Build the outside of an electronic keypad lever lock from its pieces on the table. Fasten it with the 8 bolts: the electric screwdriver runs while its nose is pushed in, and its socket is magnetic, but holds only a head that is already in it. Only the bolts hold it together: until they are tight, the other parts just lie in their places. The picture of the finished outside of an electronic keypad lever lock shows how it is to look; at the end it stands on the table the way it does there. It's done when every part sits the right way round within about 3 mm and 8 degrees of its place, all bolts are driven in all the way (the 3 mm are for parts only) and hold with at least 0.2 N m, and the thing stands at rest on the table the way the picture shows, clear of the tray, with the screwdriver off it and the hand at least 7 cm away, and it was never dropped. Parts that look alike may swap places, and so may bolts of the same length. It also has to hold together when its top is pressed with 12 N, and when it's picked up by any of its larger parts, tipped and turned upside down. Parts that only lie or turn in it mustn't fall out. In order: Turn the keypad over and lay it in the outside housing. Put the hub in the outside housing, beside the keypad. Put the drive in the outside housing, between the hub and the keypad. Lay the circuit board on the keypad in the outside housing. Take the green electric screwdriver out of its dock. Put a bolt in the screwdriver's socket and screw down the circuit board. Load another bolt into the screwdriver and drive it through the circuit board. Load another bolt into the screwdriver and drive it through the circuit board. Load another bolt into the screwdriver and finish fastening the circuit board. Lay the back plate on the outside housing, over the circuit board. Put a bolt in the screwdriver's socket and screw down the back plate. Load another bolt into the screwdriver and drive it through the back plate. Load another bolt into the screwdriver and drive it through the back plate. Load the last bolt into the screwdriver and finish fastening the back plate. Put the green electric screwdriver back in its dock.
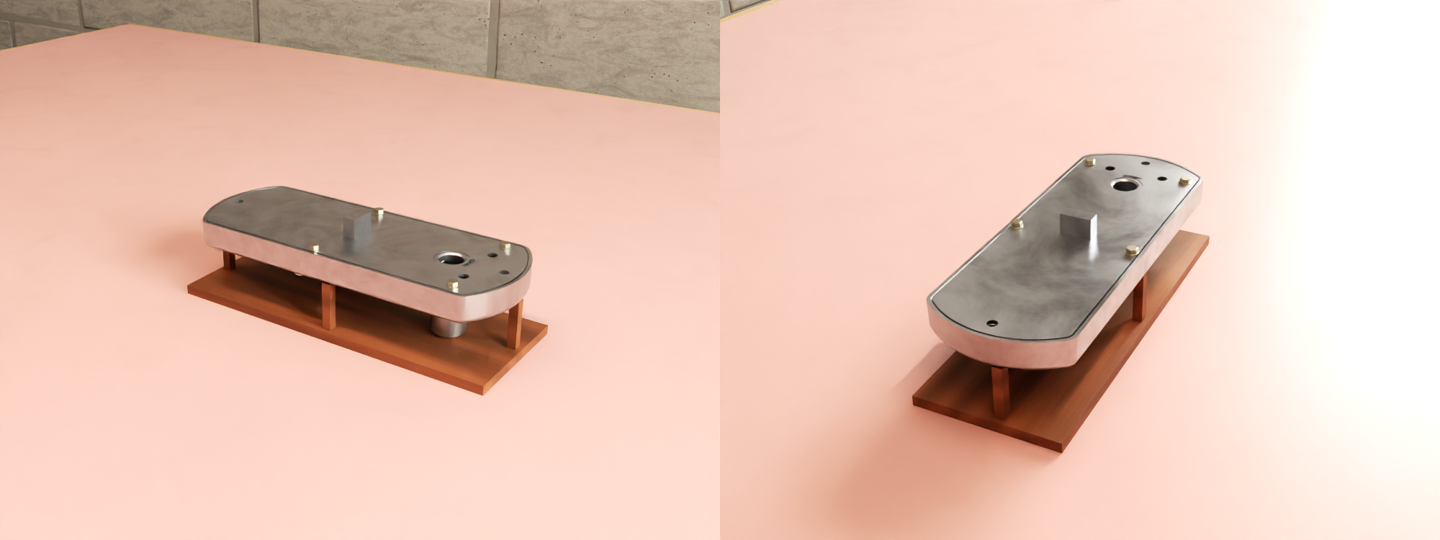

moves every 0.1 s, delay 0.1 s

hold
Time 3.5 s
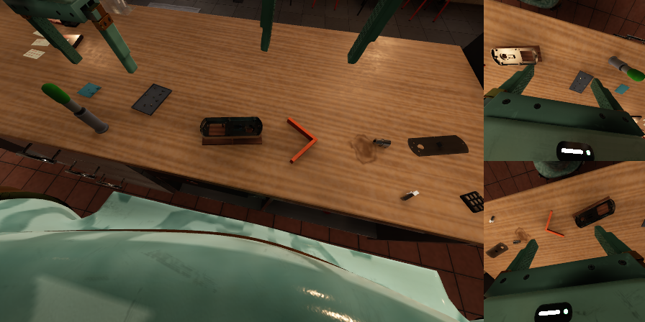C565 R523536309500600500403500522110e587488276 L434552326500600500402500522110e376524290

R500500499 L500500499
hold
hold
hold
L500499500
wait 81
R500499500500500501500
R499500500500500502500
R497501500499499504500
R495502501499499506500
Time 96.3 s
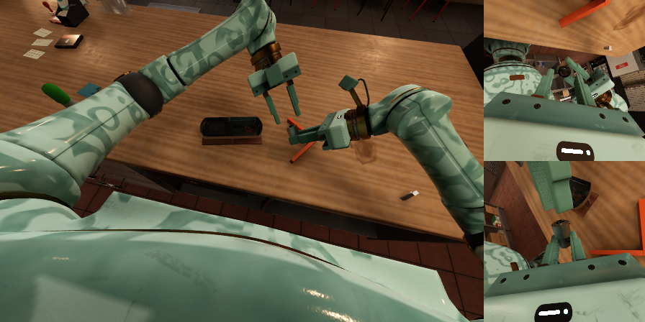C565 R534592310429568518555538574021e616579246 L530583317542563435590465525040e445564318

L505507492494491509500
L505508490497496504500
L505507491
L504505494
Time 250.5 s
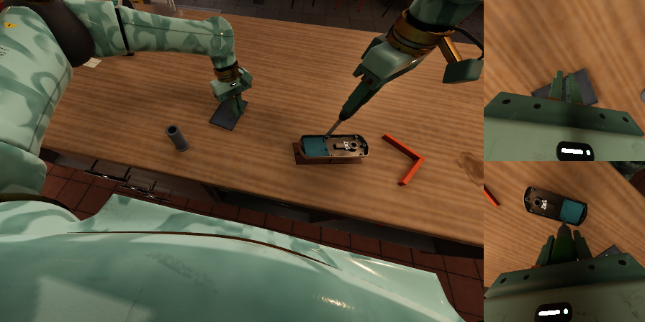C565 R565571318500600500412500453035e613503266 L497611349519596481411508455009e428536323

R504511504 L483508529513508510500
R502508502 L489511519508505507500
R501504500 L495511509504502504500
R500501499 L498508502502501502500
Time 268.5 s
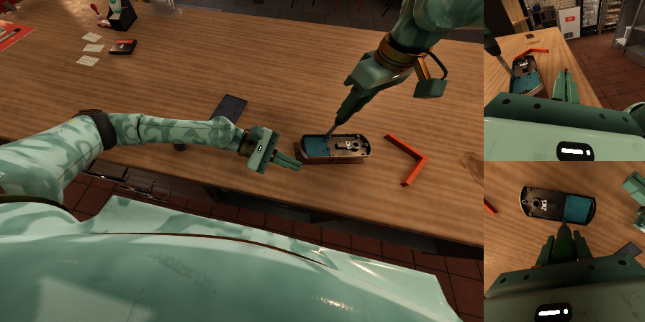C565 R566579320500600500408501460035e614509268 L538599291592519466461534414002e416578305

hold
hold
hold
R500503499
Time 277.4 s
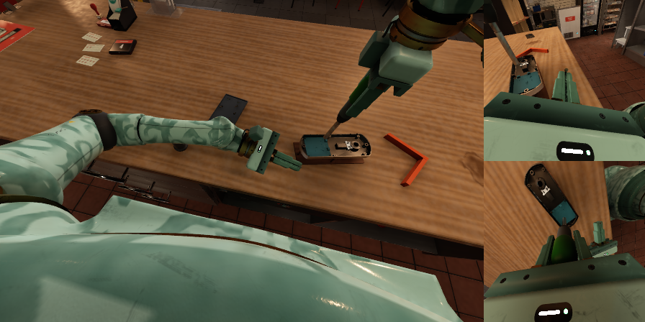C565 R557565310500600501469501405035e615507266 L538599291592519466461534414002e416578305

R483493483500458500500
R483493482500458500500
R483494482500458500500
R484494483499458500500
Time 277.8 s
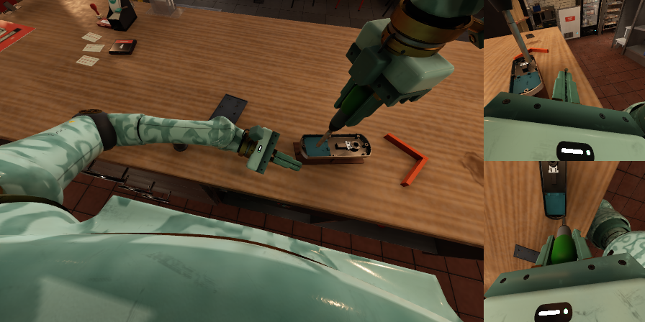C565 R550562303500600501533501406035e614510269 L538599291592519466461534414002e416578305

R484494483500460500500
R484496483500464501500
R485499484500471500500
R487502486500481500500
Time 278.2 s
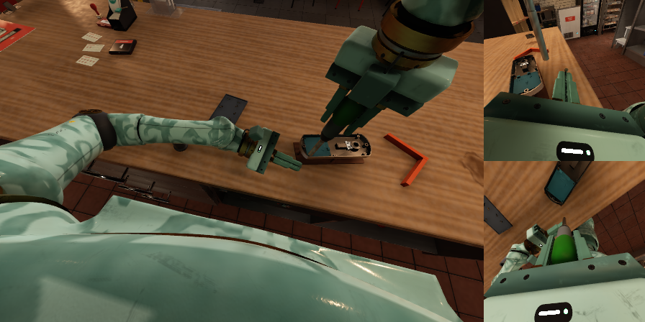C565 R542560296499600500582501442035e611513273 L538599291592519466461534414002e416578305

R489504488499490500500
R493504492
R497503496
R499501498
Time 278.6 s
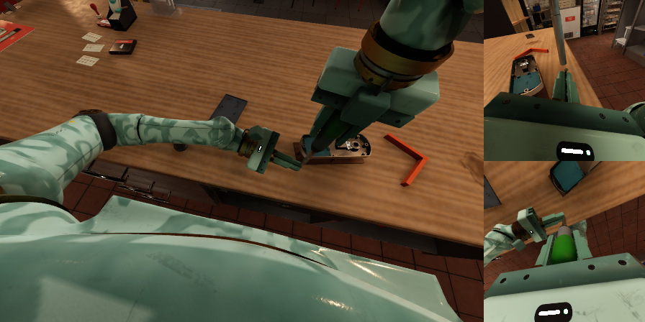C565 R538562291500600500591500459035e608514276 L538599291592519466461534414002e416578305

R499500499
hold
R500499500
hold
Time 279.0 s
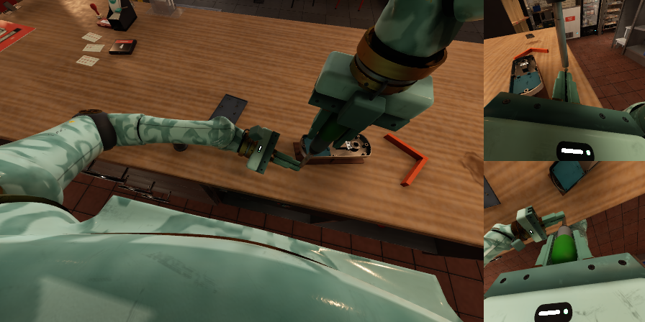C565 R537563290500600499591500459035e608514276 L538599291592519466461534414002e416578305

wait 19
R500500499
R500501499
R500502499
R500502499
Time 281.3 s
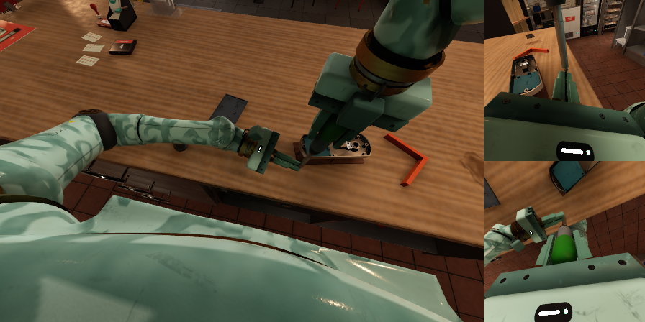C565 R538564291500600500591500459035e608515276 L538599291592519466461534414002e416578305

R500502499
R500502499
R499501499
R499500499
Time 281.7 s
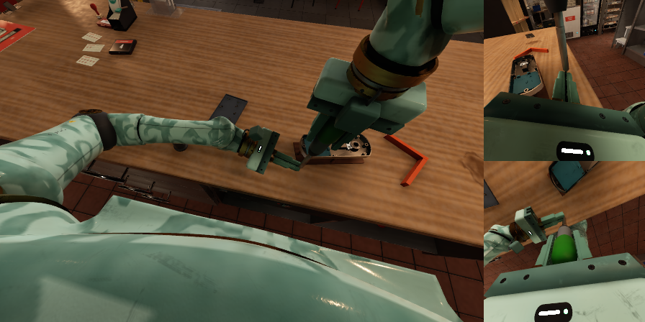C565 R538565290500600499591500459035e608516276 L538599291592519466461534414002e416578305

R499500498
R499500497
R499500498500500501500 L500498499496499501500
L499498499490499504500
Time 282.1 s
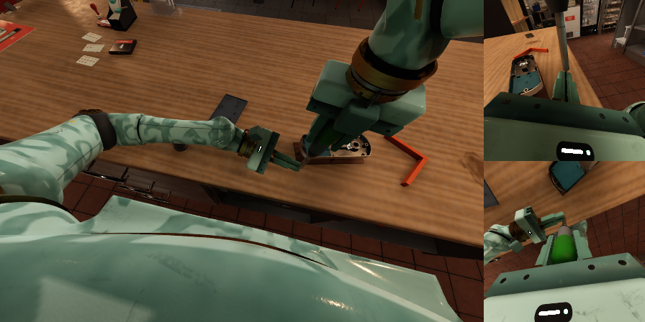C565 R537565290500600500591500459035e608516276 L538599291592519466461533414002e416578305

L499499498486500506500
L500499498486500506500
R500500499500507501500 L500498497486500506500
R499499499500518501500 L499498497487500505500
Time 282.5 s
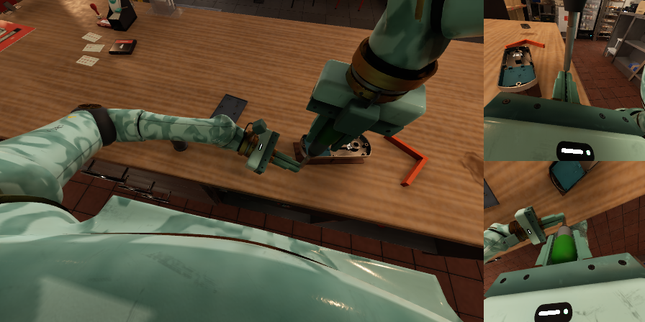C565 R537565290500600500590500457035e608516276 L538599290590520462459512409002e417576307

R499500499499529501500 L500498498491500503500
R500500500500537501500 L500498499496500502500
R500500500500539501500
R500500499500540500500
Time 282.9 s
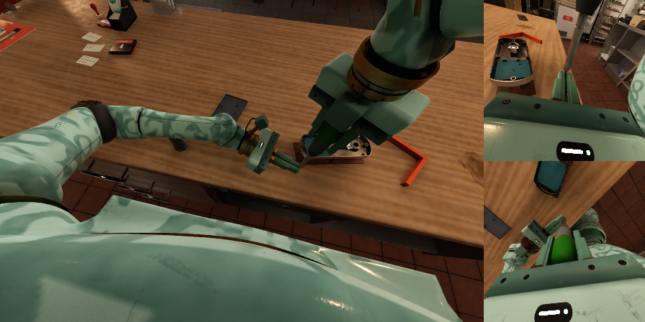C565 R538565290500600500567501426035e608510274 L538599290589520460459500409002e417574308

R500500499500535500500 L500499499500500499500
R500500499500525500500
R500500499500505500500
R500499499500480500500 L500499500
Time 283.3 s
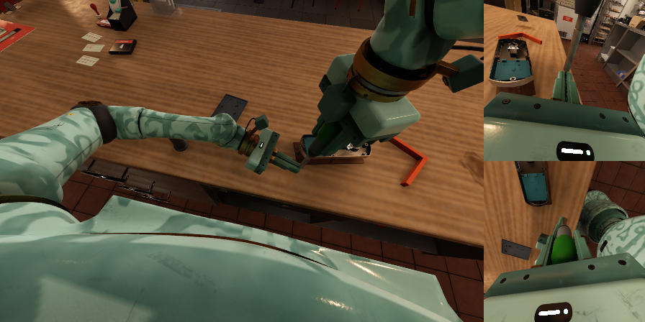C565 R538565290500600500521500402035e608504272 L538599290589520460459500409002e418574308

R500500500500466500500
R499500500500461500500
R499500500500462501500
R499500500500465501500e502520506
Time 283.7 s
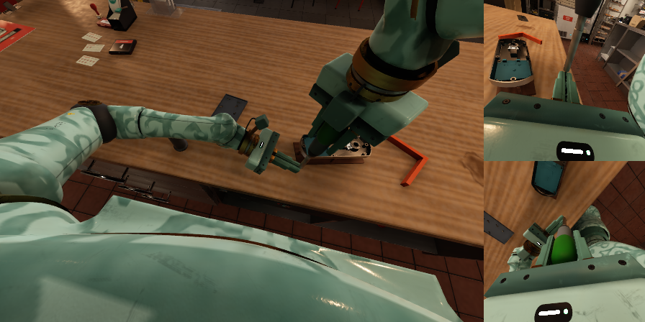C565 R538565290500600500566500425035e608509274 L538599290589520460459500409001e418574308

R500500499500477501500
R499500499500491501500
R499500499500498500500
hold
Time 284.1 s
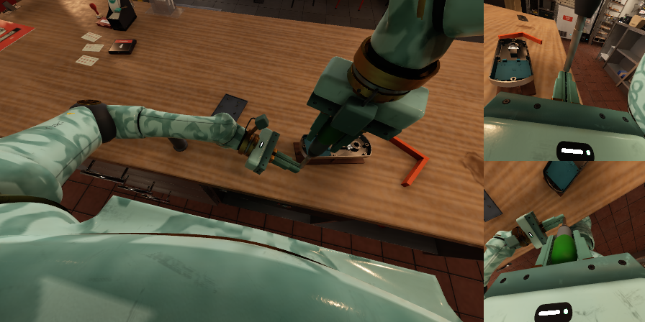C565 R537565290500600500585500447035e608514276 L538599290589520460459500409001e417574308

hold
L500499499500500500514
R500499499 L500499499500500500509
hold
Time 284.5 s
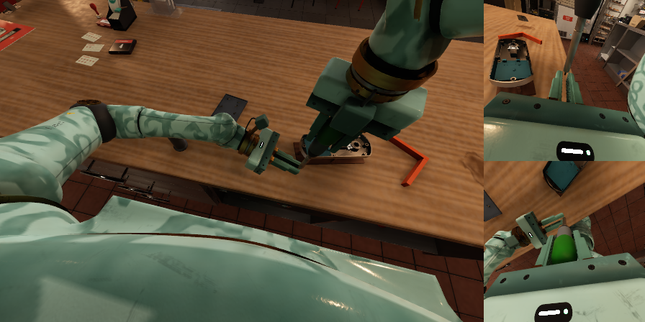C565 R537565290500600500585500447035e608514276 L538598290589520460459500409014e417574308

hold
R500498500
R500496500
R500493499
R499491499
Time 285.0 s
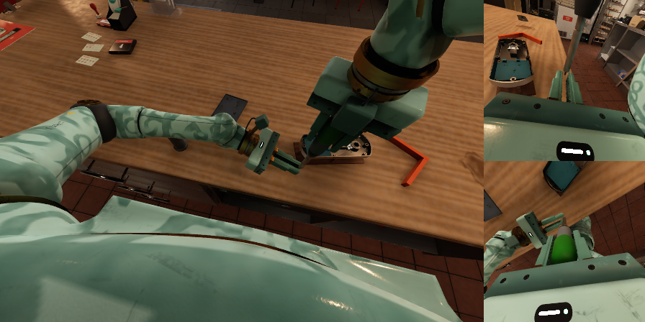C565 R538565290499600500585500447035e608514276 L538599290589520460459500409009e417574308

R499490500
R500492500
R500494499
R500496499
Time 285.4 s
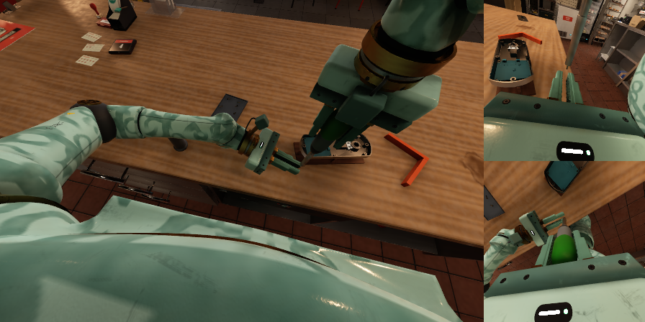C565 R537561290499600500584500447035e608512275 L538599290589520460459500409009e418574308

hold
hold
hold
hold
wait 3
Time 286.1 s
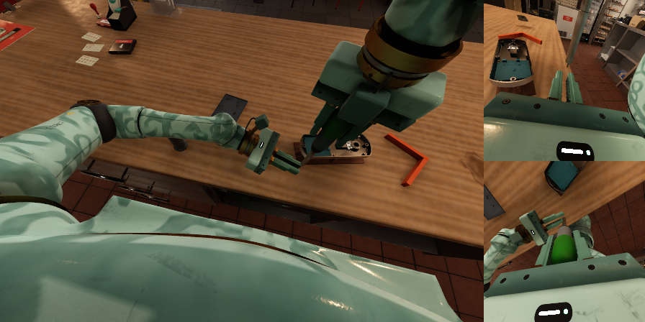C565 R537561290499600500584500447035e608511275 L538599290589520460459500409009e417574308

hold
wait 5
R500498500
R503498503 L497499501
R508499507500498500500 L492499503
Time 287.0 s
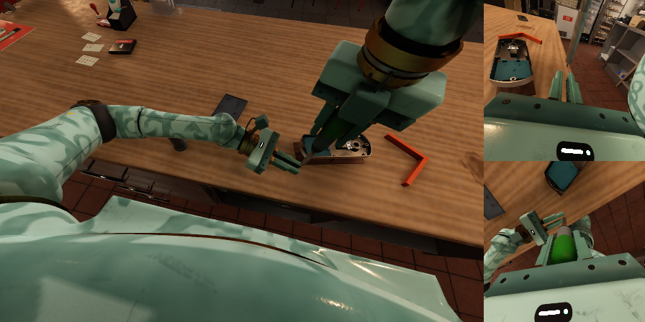C565 R538560290500600500585500447035e608511275 L538599290589520460459500409009e417574308

R514503514500495500500 L485500509503502502500
R519509520500492500500 L480502516506504505500
R521516523500489500500 L475505524510507510500e490468513
R520521521501489500500 L472507529515510514500
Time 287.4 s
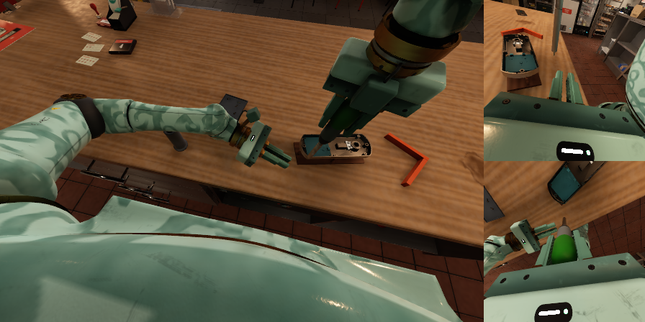C565 R545564298499600499589500455035e612516273 L530599295586528458455503411009e413570309

R515521515501492500500 L471509534519512517500
R509518510 L469510538521513520500
R505513506500499500500 L468510540522513521500
R502508502500499500500 L468509541522514521500
